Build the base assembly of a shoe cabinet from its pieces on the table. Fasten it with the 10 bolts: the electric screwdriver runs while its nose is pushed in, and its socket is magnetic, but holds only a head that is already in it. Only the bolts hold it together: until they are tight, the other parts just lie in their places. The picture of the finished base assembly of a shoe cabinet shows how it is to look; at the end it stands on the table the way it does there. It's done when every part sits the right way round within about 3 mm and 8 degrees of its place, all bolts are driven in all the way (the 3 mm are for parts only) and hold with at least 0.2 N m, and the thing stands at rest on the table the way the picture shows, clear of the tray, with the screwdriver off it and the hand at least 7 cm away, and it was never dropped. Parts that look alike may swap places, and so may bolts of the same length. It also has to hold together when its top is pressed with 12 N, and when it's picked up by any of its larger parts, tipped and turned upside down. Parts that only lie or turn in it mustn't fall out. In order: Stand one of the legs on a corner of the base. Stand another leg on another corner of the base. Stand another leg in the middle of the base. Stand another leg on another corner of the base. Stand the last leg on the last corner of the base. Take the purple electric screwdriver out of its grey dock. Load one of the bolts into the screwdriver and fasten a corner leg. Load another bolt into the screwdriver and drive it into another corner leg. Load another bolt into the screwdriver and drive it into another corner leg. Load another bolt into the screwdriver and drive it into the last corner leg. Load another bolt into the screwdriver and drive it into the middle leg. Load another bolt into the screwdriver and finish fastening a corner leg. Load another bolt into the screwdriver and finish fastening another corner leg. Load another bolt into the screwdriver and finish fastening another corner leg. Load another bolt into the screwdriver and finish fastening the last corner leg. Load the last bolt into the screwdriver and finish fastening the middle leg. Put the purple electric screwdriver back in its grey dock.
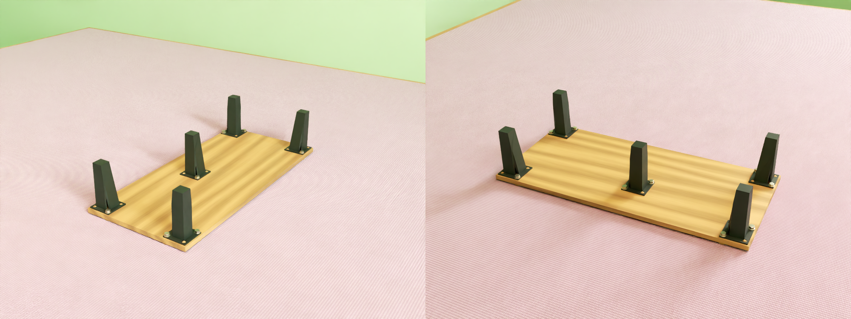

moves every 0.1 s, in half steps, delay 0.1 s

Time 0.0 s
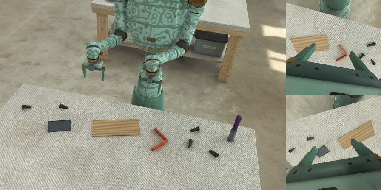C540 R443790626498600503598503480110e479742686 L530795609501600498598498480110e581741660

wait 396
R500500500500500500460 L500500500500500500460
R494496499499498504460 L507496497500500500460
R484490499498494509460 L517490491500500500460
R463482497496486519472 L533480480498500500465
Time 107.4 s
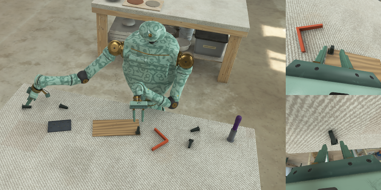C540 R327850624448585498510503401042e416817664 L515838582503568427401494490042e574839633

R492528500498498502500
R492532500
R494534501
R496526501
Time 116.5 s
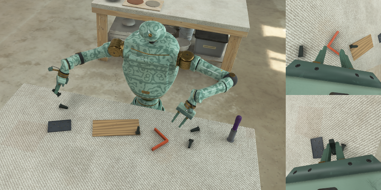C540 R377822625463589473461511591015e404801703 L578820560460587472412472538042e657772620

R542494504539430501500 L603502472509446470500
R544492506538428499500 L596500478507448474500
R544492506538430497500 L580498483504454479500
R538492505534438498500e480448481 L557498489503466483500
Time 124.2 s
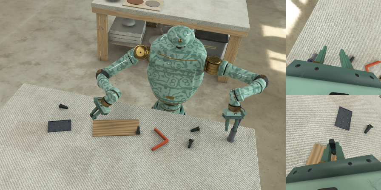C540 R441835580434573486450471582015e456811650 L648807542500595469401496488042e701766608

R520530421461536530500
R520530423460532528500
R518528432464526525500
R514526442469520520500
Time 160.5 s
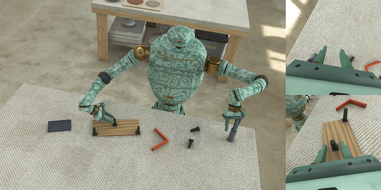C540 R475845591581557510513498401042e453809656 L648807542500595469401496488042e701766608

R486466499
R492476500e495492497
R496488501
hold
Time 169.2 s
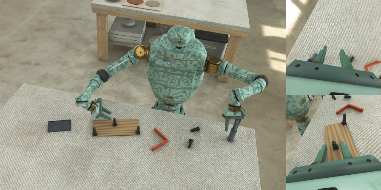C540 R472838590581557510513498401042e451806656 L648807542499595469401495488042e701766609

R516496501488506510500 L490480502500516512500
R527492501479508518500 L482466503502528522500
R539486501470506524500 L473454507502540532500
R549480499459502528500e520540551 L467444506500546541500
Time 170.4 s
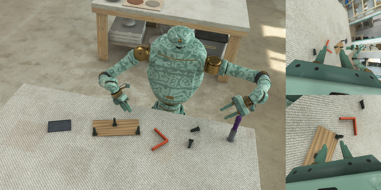C540 R503823592547588493570459441042e454811657 L629775545410538480457425550042e707767622

R526476507510466521500 L469458498488468557500
R516482507509478515500 L470468493493454550500
R507490507506488509500 L474480493501446538500
R503496504 L476496492511440524500
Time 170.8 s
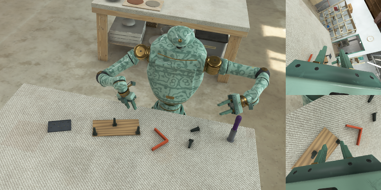C540 R507820593535593506584471454042e453802647 L622768543413504451472415544042e710766631

L478502492515440515500
L483508495517448505500
L486516499522458496500
L488524500527462491500
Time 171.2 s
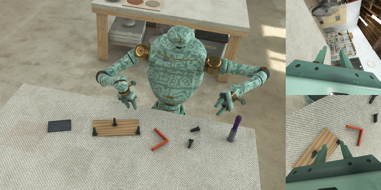C540 R507820593535593507584472454042e453802646 L618770542437508423463409520042e710766628

L486534501534462483500
L484542503542462476500
L481550506549468468500
L479554510552478464500
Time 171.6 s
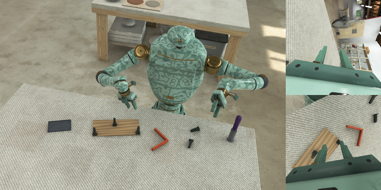C540 R507820593535593507584471454042e453802646 L615778542463540416448416482042e701772610

L480556512556488461500
L478556512558494461500
L480558514558502463500
L481562516559510467500
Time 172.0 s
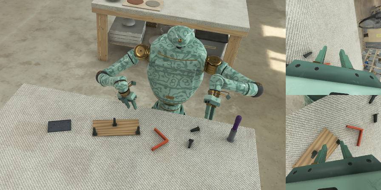C540 R507820593535593507584471454042e453802646 L611791544483578440430448452042e686770591

L481564518561518468500
L479562518560526472500
L479562518557532477500
L481564520556536481500
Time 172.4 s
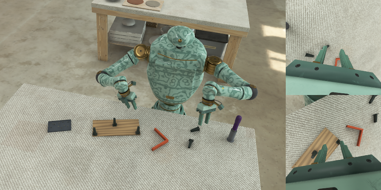C540 R507820593535593507584471454042e453802646 L607803547494597477415483450042e677768584

L481566520557540487500
L481568520555544492500
L483570517552548496500
L485572515549550501500
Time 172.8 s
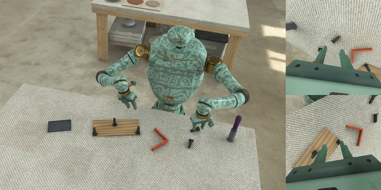C540 R507820593535593507584471454042e453802646 L602819551504597523402508483042e661774577

L485572515546550506500
L487572515542548508500
L490570512532538508500e446538494
L494568509524528508500
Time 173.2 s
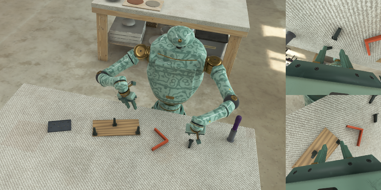C540 R507820593535593507584471454042e453802646 L599835554512586550402503519042e648783574

L495562507513516506500
L497550507504506501500
L501532504500502500500
L500518502
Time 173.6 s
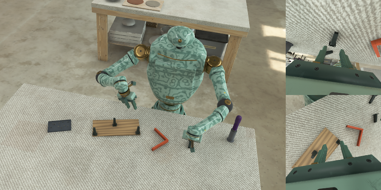C540 R507820593535593507584471454042e453802646 L599846555515582555404499527042e643790575

L500508502
hold
hold
L502500500
hold
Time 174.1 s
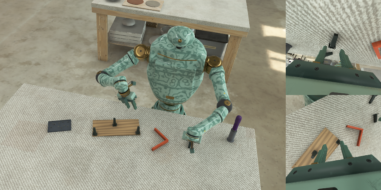C540 R507820593535593507584471454042e453802646 L599847555514583555404499527042e643791576

hold
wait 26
L500506500
L500512500
L502522502
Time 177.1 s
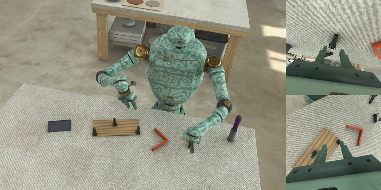C540 R507820593535593507584471454042e453802646 L599848555514583555404499527042e642792576

L503528504
L502532502
L500530502498502500500
L500526502
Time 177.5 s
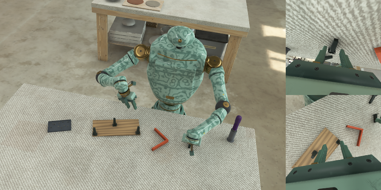C540 R507820593535593507584471454042e453802646 L599855555514582555404499527042e641796577

L500518502
L500510502
L500506502
hold
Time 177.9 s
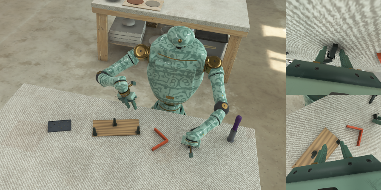C540 R507820593535593507584471454042e453802646 L599858556515583554404499528042e641798578

hold
L500498502500500500460
L500498502500500500460
L500498502500500500470
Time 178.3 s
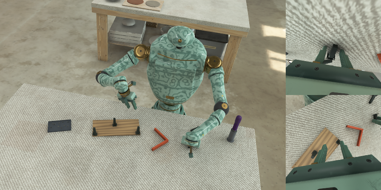C540 R507820593535593507584471454042e453802646 L599858556515583554404499528016e641798578

hold
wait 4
L500500500
hold
hold
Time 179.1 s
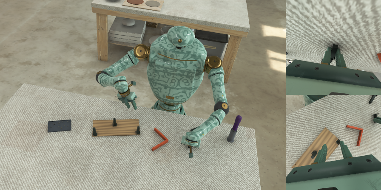C540 R507820593535593507584471454042e453802646 L599859556515583554404499528015e641798578

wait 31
L502494502
L502486502
L498470502
L493454505
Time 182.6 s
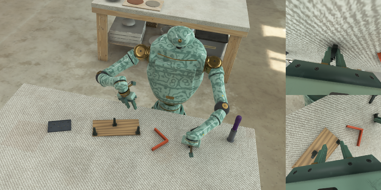C540 R507820593535593507584471454042e453802646 L600857556515583554404499528015e641798578

L482444514496504501500
L468442524490508502500
L450444536484512503500
L435452545481516506500
